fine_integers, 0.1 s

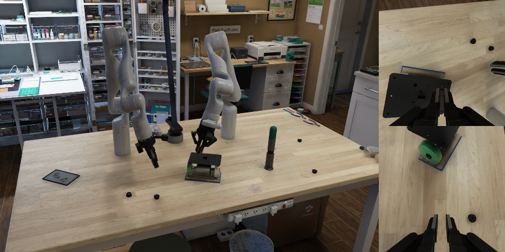R 444 -243 128, 0 28 -96, 100 0 0, 15. L 471 -32 178, -7 -28 -96, -26 -92 29, 6. Camera 1773 -578 891, -86 33 -39, 35 94 1
44376,-24344,12788,-20727,-20722,-2962,1500,47091,-3169,17775,28233,-3820,-400,600

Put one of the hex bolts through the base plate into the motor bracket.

41726,-27986,12147,-21754,-21869,-868,1500,45574,-298,17695,29537,-5931,-286,3
